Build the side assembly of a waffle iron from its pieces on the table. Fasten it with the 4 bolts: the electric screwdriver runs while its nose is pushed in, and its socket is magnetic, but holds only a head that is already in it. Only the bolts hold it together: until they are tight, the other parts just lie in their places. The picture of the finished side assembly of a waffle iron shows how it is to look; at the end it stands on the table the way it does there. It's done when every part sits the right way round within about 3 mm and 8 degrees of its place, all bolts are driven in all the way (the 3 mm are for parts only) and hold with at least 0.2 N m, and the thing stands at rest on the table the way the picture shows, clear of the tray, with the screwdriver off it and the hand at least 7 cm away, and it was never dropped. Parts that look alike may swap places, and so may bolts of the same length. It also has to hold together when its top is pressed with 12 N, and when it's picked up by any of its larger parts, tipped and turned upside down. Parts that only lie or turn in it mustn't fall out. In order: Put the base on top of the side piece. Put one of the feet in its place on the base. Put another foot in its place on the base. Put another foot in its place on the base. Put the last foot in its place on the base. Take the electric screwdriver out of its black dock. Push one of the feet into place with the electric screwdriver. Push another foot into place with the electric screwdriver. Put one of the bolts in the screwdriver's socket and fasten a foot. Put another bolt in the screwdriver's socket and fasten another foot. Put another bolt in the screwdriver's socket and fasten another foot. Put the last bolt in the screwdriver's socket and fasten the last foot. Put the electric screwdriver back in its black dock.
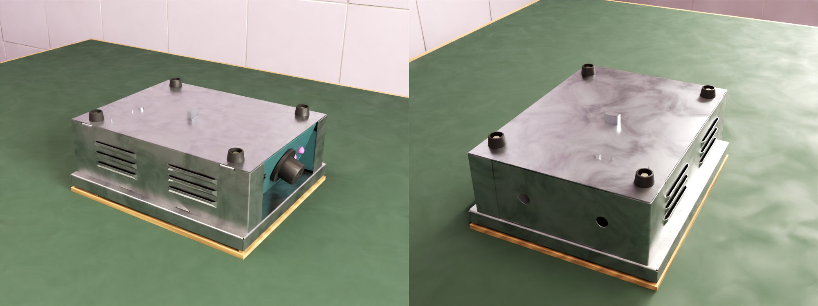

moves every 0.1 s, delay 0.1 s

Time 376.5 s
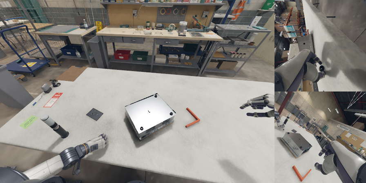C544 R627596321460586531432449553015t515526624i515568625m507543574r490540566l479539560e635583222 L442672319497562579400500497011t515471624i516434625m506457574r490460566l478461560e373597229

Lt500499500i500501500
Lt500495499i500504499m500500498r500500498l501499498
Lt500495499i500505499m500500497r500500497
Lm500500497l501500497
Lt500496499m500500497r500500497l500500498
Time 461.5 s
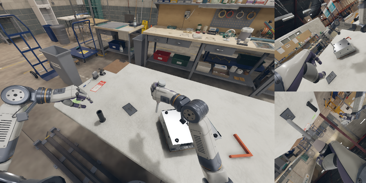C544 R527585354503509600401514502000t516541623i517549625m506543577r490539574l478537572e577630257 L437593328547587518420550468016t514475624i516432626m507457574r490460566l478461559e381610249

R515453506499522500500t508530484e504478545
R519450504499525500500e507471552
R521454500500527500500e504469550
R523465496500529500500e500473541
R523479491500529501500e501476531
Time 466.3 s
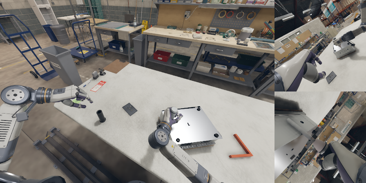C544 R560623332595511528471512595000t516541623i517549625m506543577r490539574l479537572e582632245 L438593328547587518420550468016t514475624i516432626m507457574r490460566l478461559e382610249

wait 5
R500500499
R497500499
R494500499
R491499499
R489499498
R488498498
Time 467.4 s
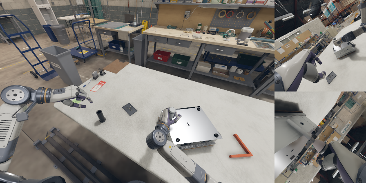C544 R557623331596509528471512595000t516541623i517549625m506543577r490539574l478537572e579632246 L437593328547587518420550468016t514475624i516432626m507457574r490460566l478461559e381610249

R492490500500499500500
R496479503499497501500
R498469513497490504500e509493515
R498465522494482507500
R497470526493476508500
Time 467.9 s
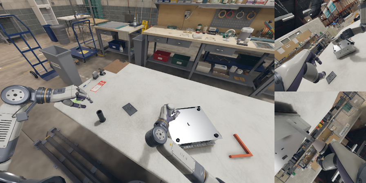C544 R554614336591513539459515590000t516541623i517549625m506543577r490539574l478537572e581630251 L438593328547587518420550468016t514475624i516432626m507457574r490460566l478461559e381610249

R495480525492472509500
R492490521492471509500
R490495516492471509500
R489498510492471509500
R489500506492471509500
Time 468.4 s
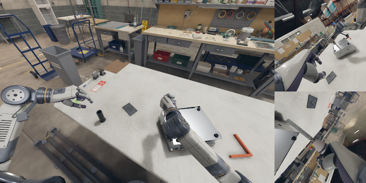C544 R549609347562531572422517560000t516541623i517549625m506543577r490539574l478537572e596623254 L438593328547587518420550468016t514475624i516432626m507457574r490460566l478461559e381610248

R490501500491471509500
R490502496491471509500
R491501490491471510500
R492502485491471510500
R495501480491472509500
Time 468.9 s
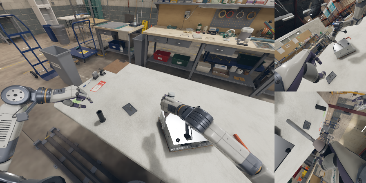C544 R542610344517547586402510514000t516541623i517549625m506543577r490539574l478537572e617607251 L438593328547587518420550468016t514475624i516432626m507457574r490460566l478461559e381610248

R498501477491472509500
R501501475491473509500
R505502474491475508500e524464486
R507503472491476508500e512484483
R510504467491475508500e504501479
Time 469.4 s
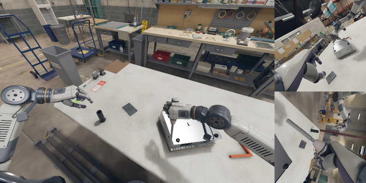C544 R541612332475558578404497471000t516541623i517549625m506543577r490539574l478537572e631589244 L437593328547587518420550468016t514475624i516432626m507457574r490460566l478461559e381610248

R511511467492475508500
R509527475494481506500
R505542487496490504500
R502549495498496501500
R500544498
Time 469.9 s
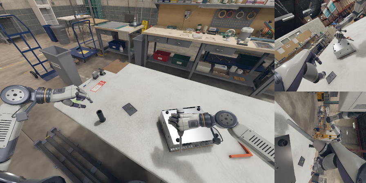C544 R544625322451559564416486448000t516541623i517549625m506543577r490539574l478537572e629595237 L437593328547587518420550468016t514475624i516432626m507457574r490460566l478461559e381610249

R500534499
R500523499
R501511499
hold
hold
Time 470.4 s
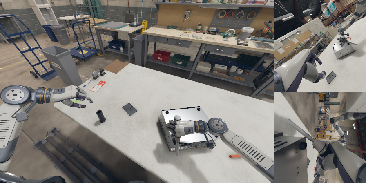C544 R544636322451560564416486448000t516541623i517549625m506543577r490539574l478537572e626600236 L437593328547587518420550468016t514475624i516432626m507457574r490460566l478461559e381610249

R500499500499500499500
hold
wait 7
R500499501i508468480
R500499503
R499500504
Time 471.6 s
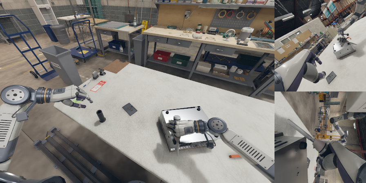C544 R544636322451560563416486448000t516541623i517549625m506543577r490539574l478537572e626600237 L438593328547587518420550468016t514475624i516432626m507457574r490460566l478461559e381610249

R499500505
R500500505
R500499505
R500500505m500500496
R499500506
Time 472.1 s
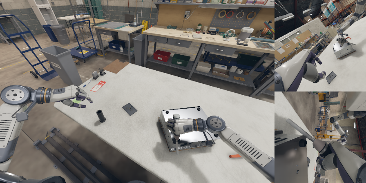C544 R543636324451561563416486448000t516541623i517549625m506543577r490539574l478537572e625601239 L438593328547587518420550468016t514475624i516432626m507457574r490460566l478461559e381610249

R500500506
R499500507
R500500506
hold
R500500504
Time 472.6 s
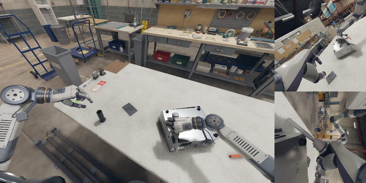C544 R543636326452561562415485449000t516541623i517549625m506542576r490539574l479537572e624601241 L438593328547587518420550468016t514475624i516432626m507457574r490460566l478461559e381610249

hold
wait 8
R500501502
R500501499
R501501495e503496495
R501501492
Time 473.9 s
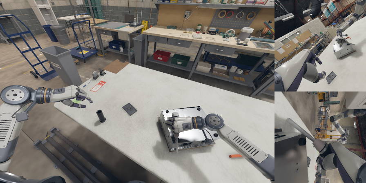C544 R543636326452562562415486449000t516541623i517549625m506542576r490539574l478537572e625601240 L438593328547587518420550468016t514475624i516432626m507457574r490460566l478461559e381610249

R501500490
R501499488
R502492490
R504482494500500499500
R510469500500503497500
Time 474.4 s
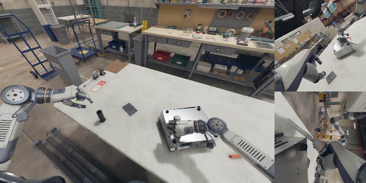C544 R544634321451560563416486448000t516541623i517549625m506542576r490539574l478537572e627598236 L437593328547587518420550468016t514475624i516432626m507457574r490460566l478461559e381610249

R519460502500506495500
R529458503500509493500
R537462503501511491500e521454487
R544468504501513490500
R548474505501515489500
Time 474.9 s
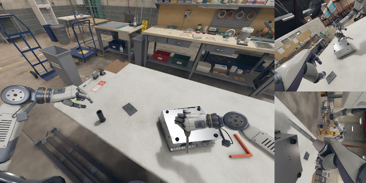C544 R557617323467564570409496460000t516541623i517549625m506542576r490539574l478537572e636579231 L438593328547587518420550468016t514475624i516432626m507457574r490460566l478461559e381610249

R549479506501515488500
R550483506501516488500
R551487506501516488500
R552491506501516487500
R552494507501516487500
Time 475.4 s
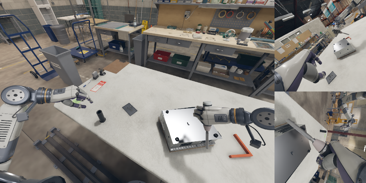C544 R582609326498565576402515485000t516541623i517549625m506542576r490539574l478537572e640559222 L438593328547587518420550468016t514475624i516432626m507457574r490460566l478461559e381610248

R553496507501517487500
R553499507501517487500
R552502507502516487500
R551507507502516488500
R551514506501516488500
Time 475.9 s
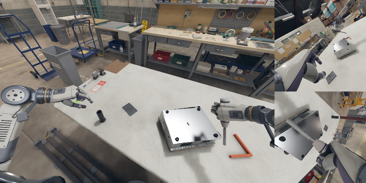C544 R609608330532559574407536512000t516541623i517549625m506542576r490539574l478537571e640549219 L438593328547587518420550468016t514475624i516432626m507457574r490460566l478461559e381610249

R541525505501513490500
R524539503500508493500
R510548500500504497500
R502548499
R500540499
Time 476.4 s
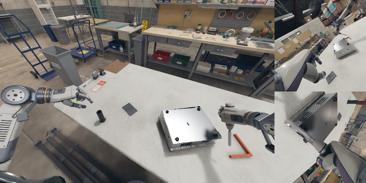C544 R624624332550553568415546527000t516541623i517549625m506542576r490539574l478537571e640558221 L437593328547587518420550468016t514475624i516432626m507457574r490460566l478461559e381610248

R498531500
R499520499
hold
hold
hold
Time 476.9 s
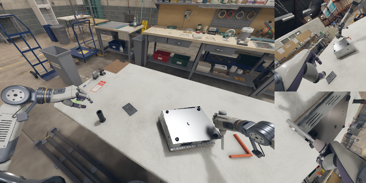C544 R624635332550553568415546527000t516541623i517549625m506542576r490539574l478537571e640565222 L437593328547587518420550468016t514475624i516432626m507457574r490460566l478461559e381610248

hold
hold
R499499500499500501500
hold
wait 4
R499499502
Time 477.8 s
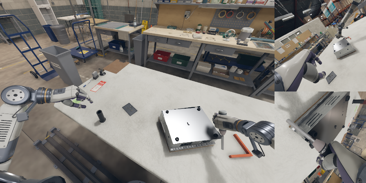C544 R624635332550554568415546526000t516541623i517549625m506542576r490539574l478537571e640565222 L437593328547587518420550468016t514475624i516432626m507457574r490460566l478461559e381610248

R499499504
R499499505
R499500505
R499500505
R499500506
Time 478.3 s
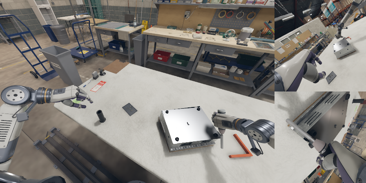C544 R624635334550554568415546526000t516541623i517549625m506542576r490539574l478537571e639568224 L438593328547587518420550468016t514475624i516432626m507457574r490460566l478461559e381610249

R500499506
R502499506
R503500507
R502500507
R501500507
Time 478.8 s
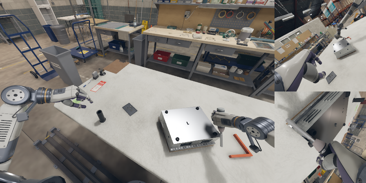C544 R624635336550555567415546526000t516541623i517549625m506542576r490539574l478538571e639570225 L438593328547587518420550468016t514475624i516432626m507457574r490460566l478461559e381610249

R501499506
R501500506m500500496
hold
hold
hold
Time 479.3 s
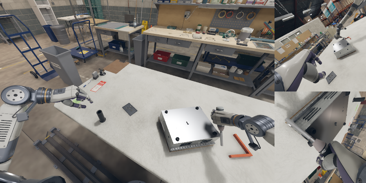C544 R625635338550555567415546525000t516541623i517549625m506542576r490539574l478538571e639572226 L438593328547587518420550468016t514475624i516432626m507457574r490460566l478461559e381610249

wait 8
R501500500
R501500497
R501501494
R501501492
R501500490
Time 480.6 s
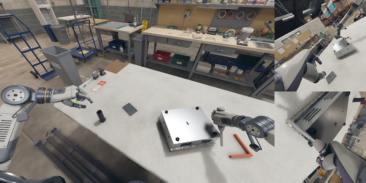C544 R625635336550555567415546526000t516541623i517549625m506542576r490539574l478538571e639569224 L437593328547587518420550468016t514475624i516432626m507457574r490460566l478461559e381610248

R501497490
R501489492
R500478496
R501467499
R500462500
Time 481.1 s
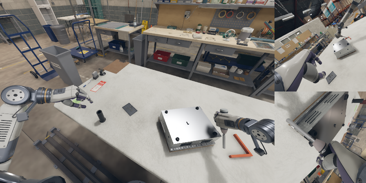C544 R625630333550554568415546526000t516541623i517549625m506542576r490539574l478538571e640561222 L437593328547587518420550468016t514475624i516432626m507457574r490460566l478461559e381610249

R500466500
R499475499
R500485500
hold
hold
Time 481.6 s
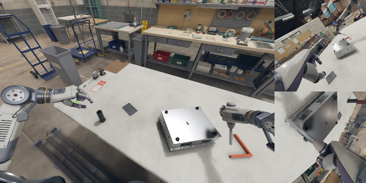C544 R626618333550554568415546526000t516541623i517549625m506542576r490539574l478538571e640555221 L438593328547587518420550468016t514475624i516432626m507457574r490460566l478461559e381610249

R499499499
R499499499
hold
hold
hold
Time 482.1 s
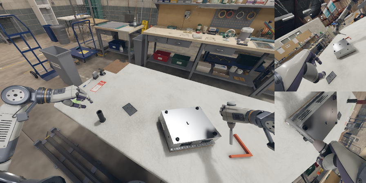C544 R626618333550554568415546526000t516541623i517549625m506542576r490539574l478538571e640555221 L437593328547587518420550468016t514475624i516432626m507457574r490460566l478461559e381610248

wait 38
B498496500
B494484500
B489470500
B485460500
B485461500
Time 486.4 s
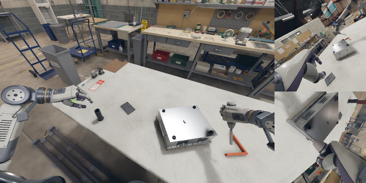C544 R626618333550554568415546526000t516541623i517549625m506542576r490539574l478538571e641555220 L438594328547586518420550467016t514475624i516432626m507457574r490460566l478461559e382610248

B489472500
hold
hold
hold
hold
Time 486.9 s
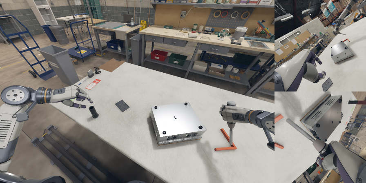C544 R626618332550554568415546526000t516541623i517549625m506542576r490539574l478538571e642555220 L438594328547586518420550467016t514475624i516432626m507457574r490460566l478461559e383610248

hold
hold
hold
hold
hold
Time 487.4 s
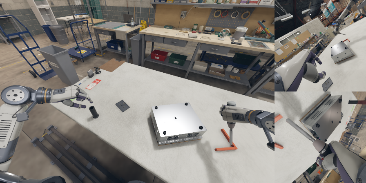C544 R626618333550554568415546526000t516541623i517549625m506542576r490539574l478538571e640555220 L438593328547587518420550467016t514475624i516432626m507457574r490460566l478461559e381610248

hold
hold
hold
hold
hold
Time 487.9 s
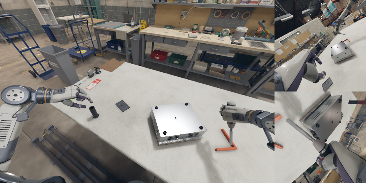C544 R625618333550554568415546526000t516541623i517549625m506542576r490539574l478538571e640555221 L437593328547587518420550468016t514475624i516432626m507457574r490460566l478461559e381610248

hold
hold
hold
R491495502501502501500
R480490505503504502500
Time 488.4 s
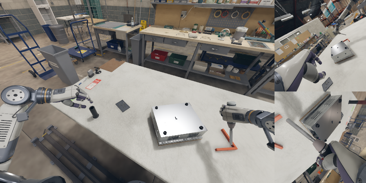C544 R625618333550554568415545527000t516541623i517549625m506542576r490539574l478538571e640555221 L437593328547587518420550468016t514475624i516432626m507457574r490460566l478461559e381610249

R466485509505506502500
R455482512507509503500
R448482513509511504500
R446484512509511504500
R445485511510511504500
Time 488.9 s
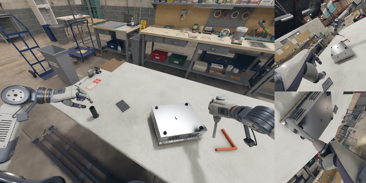C544 R604610338558548566418537544000t516541623i517549625m506542576r490539574l478538571e638573228 L437593328547587518420550468016t514475624i516432626m507457574r490460566l478461559e381610249

R444487511510512504500
R444488510510512504500
R444490510510512504500i507468481
R444490509510512504500
R444492508510513504500
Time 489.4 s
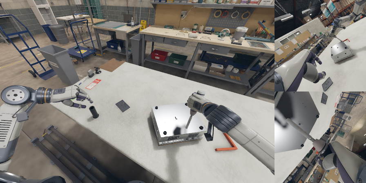C544 R578605343567541561427522565000t516541623i517549625m506542576r490539574l478538571e621603248 L437593328546587518420550467016t514475624i516432626m507457574r490460566l478461559e381610249

R443493507510513504500
R442496506511513504500
R442501505511512504500
R445510503510512504500
R459525501507509503500
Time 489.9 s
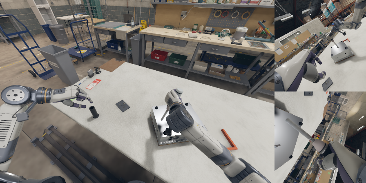C544 R551604345577536553442504581000t516541623i517549625m506542576r490539573l478538571e591620265 L438593328546587518420550467016t514475624i516432626m507457574r490460566l478461559e381610248

R476540500504505502500t508529486
R492549500
R499547500
R501537499t509529485
R500527499
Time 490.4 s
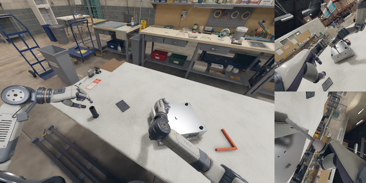C544 R545625345579535551446500584000t516541623i517549625m506542576r490539573l478537571e586626257 L437593328547587518420550468016t514475624i516432626m507457574r490460566l478461559e381610249

R499515499i507468480
hold
hold
Rt508530485
hold
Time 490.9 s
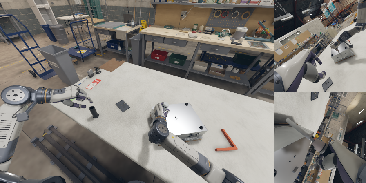C544 R545629345579535551445500584000t516540623i517549625m506542576r490539573l478537571e586627255 L438593328547587518420550468016t514475624i516432626m507457574r490460566l478461559e381610248

R500499500
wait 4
R501499499
R503499500e505497501
R504499500
R505499500
R505500500
